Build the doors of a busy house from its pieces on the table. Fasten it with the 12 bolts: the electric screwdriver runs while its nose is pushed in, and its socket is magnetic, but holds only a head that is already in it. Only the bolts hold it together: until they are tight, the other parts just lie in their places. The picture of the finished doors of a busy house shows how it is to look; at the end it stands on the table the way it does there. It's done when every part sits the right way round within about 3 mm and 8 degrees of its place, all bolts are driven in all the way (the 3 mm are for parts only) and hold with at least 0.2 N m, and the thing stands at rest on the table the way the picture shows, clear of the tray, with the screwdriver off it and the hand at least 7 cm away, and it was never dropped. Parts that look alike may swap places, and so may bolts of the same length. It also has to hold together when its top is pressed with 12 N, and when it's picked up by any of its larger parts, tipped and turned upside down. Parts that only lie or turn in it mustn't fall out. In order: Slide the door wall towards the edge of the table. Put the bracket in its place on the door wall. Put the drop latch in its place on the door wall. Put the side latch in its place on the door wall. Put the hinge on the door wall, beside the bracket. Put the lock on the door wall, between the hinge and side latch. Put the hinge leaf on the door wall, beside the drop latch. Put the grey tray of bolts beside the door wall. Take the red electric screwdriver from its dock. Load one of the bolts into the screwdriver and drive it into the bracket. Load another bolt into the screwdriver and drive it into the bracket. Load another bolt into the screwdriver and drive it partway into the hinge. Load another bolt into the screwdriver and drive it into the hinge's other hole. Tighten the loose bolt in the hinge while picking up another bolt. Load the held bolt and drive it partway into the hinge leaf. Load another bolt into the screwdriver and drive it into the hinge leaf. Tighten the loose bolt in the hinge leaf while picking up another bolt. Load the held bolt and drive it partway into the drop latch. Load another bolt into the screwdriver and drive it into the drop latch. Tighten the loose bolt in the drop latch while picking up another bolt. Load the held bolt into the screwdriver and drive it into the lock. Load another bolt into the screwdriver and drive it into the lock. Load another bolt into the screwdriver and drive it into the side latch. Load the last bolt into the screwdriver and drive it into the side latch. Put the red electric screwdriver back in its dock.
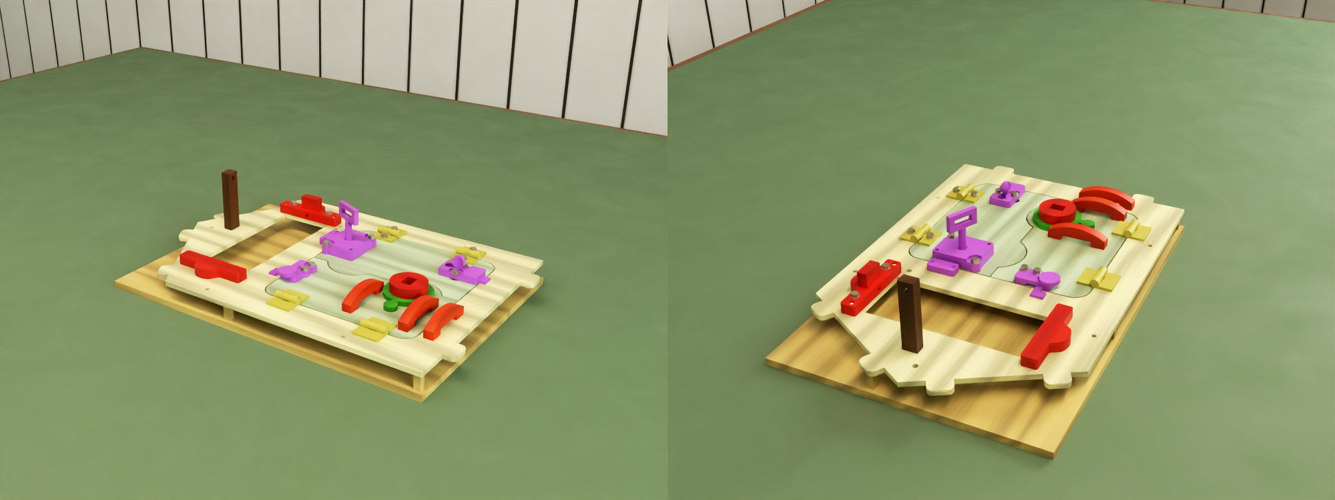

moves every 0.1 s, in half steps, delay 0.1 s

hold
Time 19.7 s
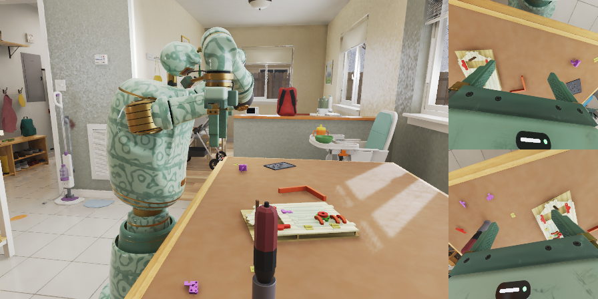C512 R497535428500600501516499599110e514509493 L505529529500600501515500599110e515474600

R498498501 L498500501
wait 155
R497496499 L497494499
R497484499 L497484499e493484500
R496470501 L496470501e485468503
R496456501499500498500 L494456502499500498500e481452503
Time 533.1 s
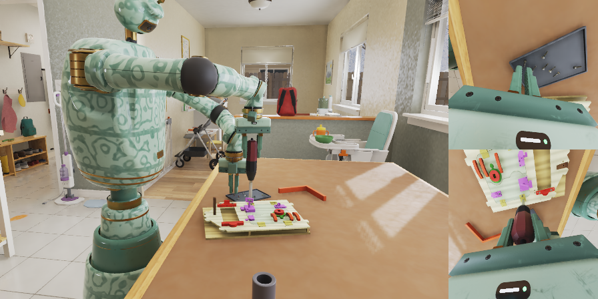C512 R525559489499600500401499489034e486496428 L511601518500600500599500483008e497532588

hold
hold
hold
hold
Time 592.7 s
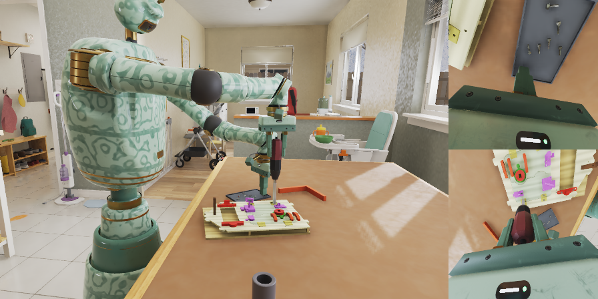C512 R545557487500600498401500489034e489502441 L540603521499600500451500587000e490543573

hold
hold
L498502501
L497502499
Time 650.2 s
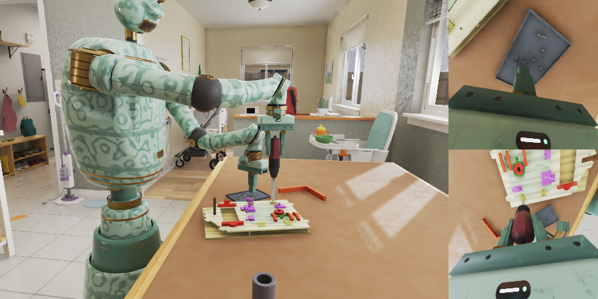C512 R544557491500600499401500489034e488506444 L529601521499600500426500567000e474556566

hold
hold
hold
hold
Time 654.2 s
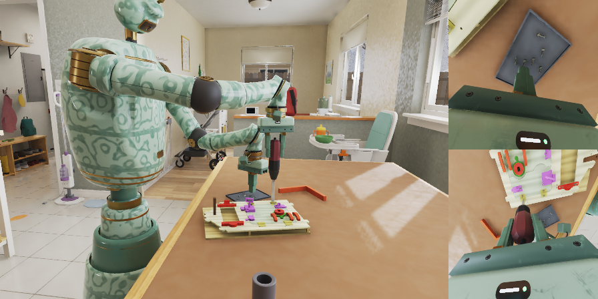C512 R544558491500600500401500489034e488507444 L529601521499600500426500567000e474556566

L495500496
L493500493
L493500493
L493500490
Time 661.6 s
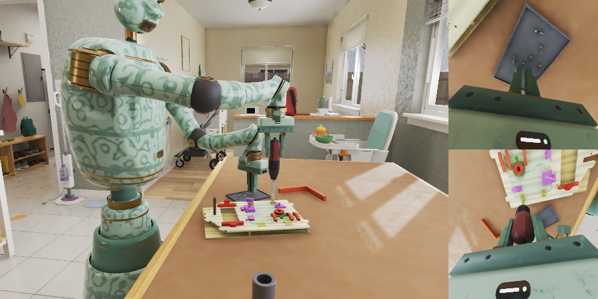C512 R544558491500600499401500489034e488507444 L529602523499600500428500570008e473557567

L502510499
L503508501500504500500
L501508502
L500510500
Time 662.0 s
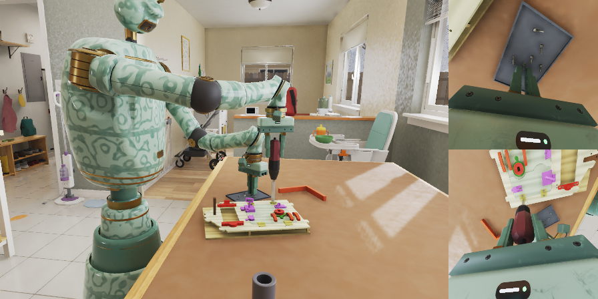C512 R544558491500600500401500489034e488507444 L529604523499600500432500573008e474556568

L499510498
L499506498
L500500500
hold
hold
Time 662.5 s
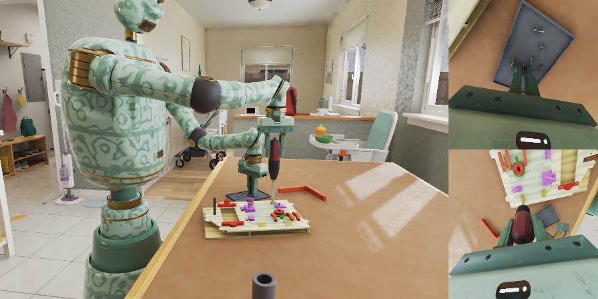C512 R544558491500600499401500489034e488507444 L529605523499600500432500573008e474557568

hold
hold
hold
L500500500500500500492
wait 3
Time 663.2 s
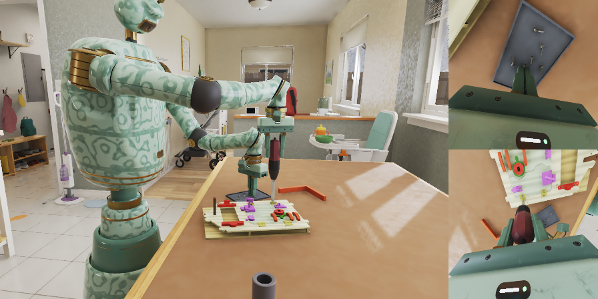C512 R544558491500600499401500489034e488507444 L529605523499600500432500573002e474557568

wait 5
L500498500
L500492500
L500478500
L499466498
L499464498
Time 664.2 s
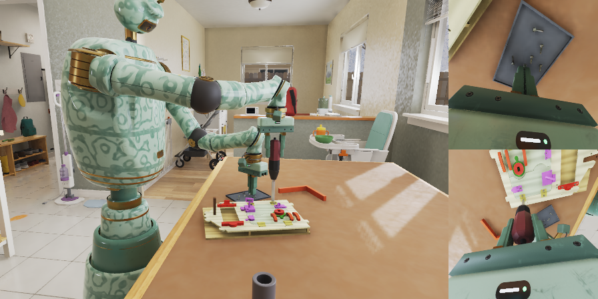C512 R544558491500600499401500489034e488507444 L529602523500600499432500573002e474557568

L500472500
L500484500
hold
hold
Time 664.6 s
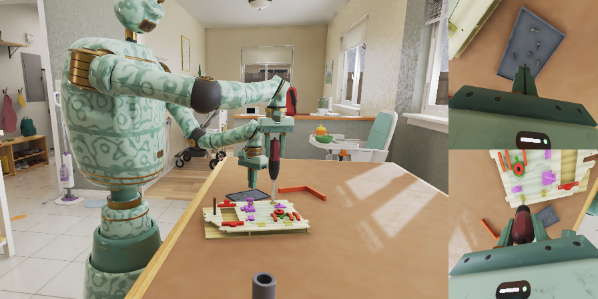C512 R544558491500600499401500489034e488507444 L529597523500600500432500573002e474556567

hold
hold
hold
hold
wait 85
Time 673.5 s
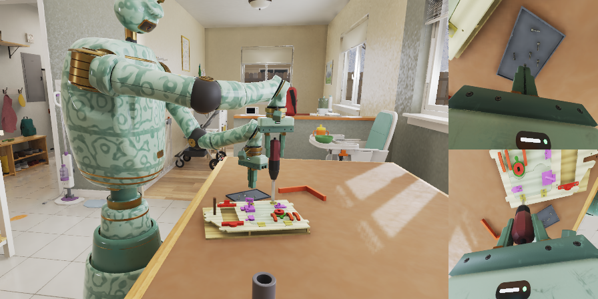C512 R544558491500600499401500489034e488507444 L529597523499600500432500573002e474556567

hold
hold
hold
hold
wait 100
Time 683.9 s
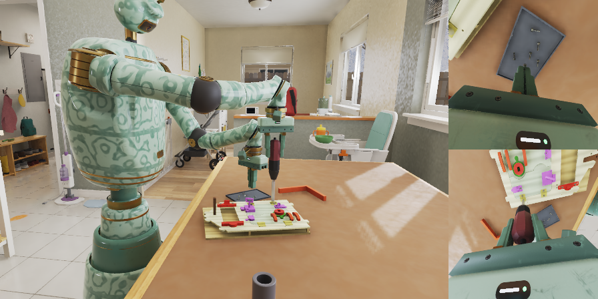C512 R544558491500600499401500489034e488507444 L529597523499600500432500573002e474556567

hold
hold
hold
hold
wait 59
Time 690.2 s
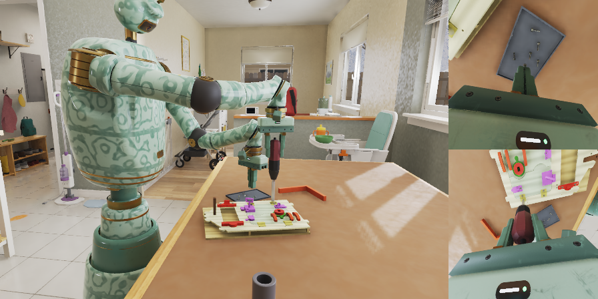C512 R544558491500600499401500489034e488507444 L529597523499600500432500573002e474556567

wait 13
L501498497
L502490492496496501500
L503482483490490499500
L504480471474474498500
L502482460460458498500
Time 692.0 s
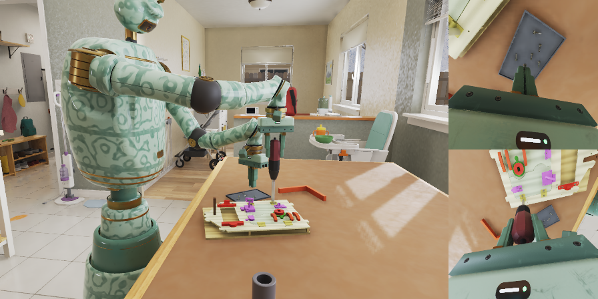C512 R544558491500600499401500489034e488507444 L529595521500600496430502571002e474556566

L504488456449448503500
L506492455444444506500
L506492455440444511500
L504490456436446516500
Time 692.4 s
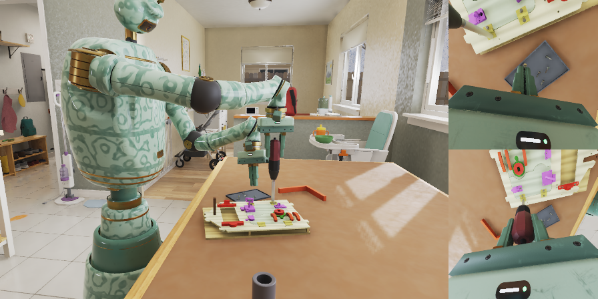C512 R544558491500600499401500489034e488507444 L530592511505592460408520533002e465561567

L505490458435448522500
L505490458437452525500
L507496457446462524500
L507506457460474520500
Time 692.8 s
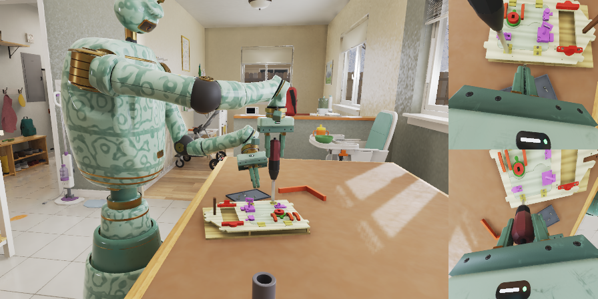C512 R544558491500600499401500489034e488507444 L531590503511571430401511495002e458564565

L507518457476486511500
L507526457491494504500
L507526467
L503524479
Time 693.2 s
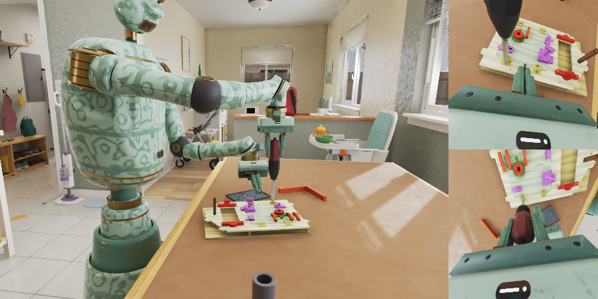C512 R544558491500600499401500489034e488507444 L533593494515557419402500482002e455564559

L500520493500500500500
L499518498
L500514500
L500510500
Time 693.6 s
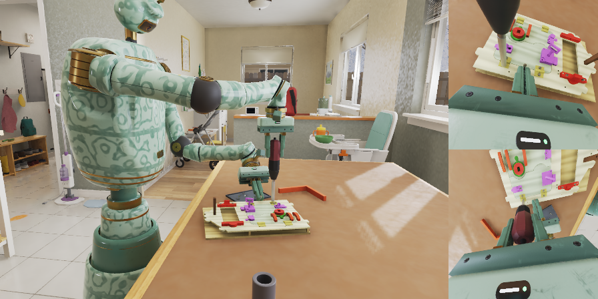C512 R544558491500600499401500489034e488507444 L533598492515557419402500482002e456563558

hold
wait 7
L500508500
L500510500
hold
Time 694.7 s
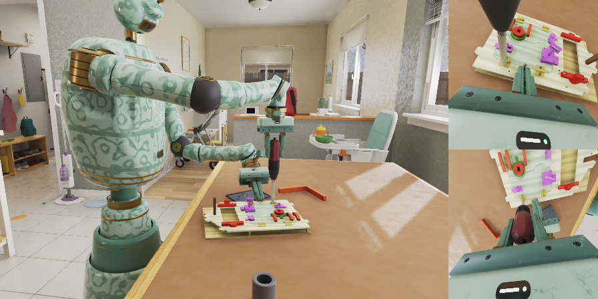C512 R544558491500600499401500489034e488507444 L533598492515556419402500482002e456563558

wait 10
R499502498
R501494497
R502486496
R503482498
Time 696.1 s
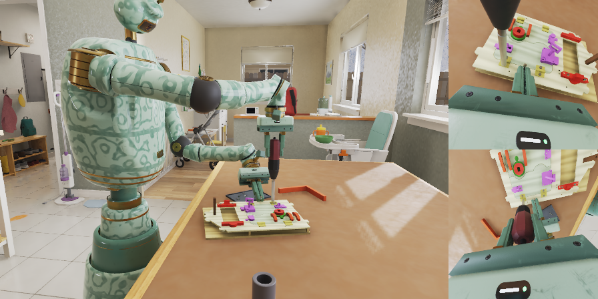C512 R544557491500600499401500489034e488507444 L533598492515556419402500482002e456563558

R502476499
R502480496
R504492488
R504498481
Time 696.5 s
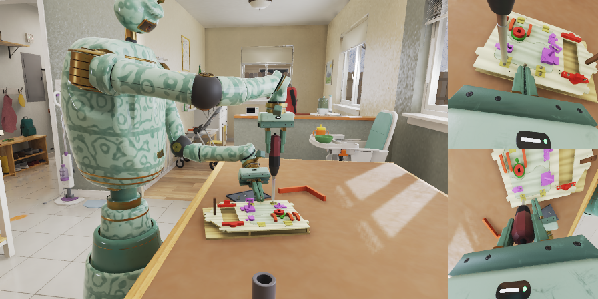C512 R544554490500600499401500489034e488505443 L533598492515556419402500482002e456563558

R502500482
R501498487
R503498493
hold
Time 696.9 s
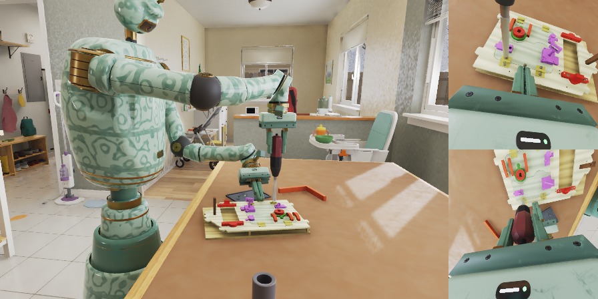C512 R545554487500600499401500489034e488505442 L533598492515556419402500482002e456563558

hold
hold
hold
hold
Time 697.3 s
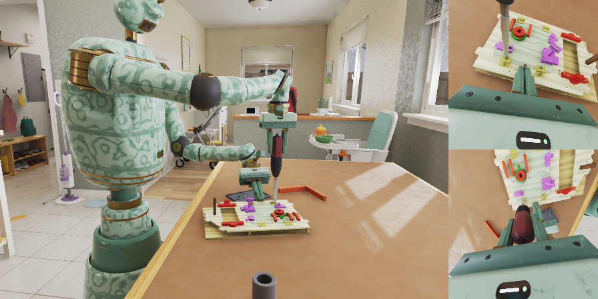C512 R545554487500600499401500489034e488505442 L533598492515556419402500482002e456563558

hold
hold
hold
hold
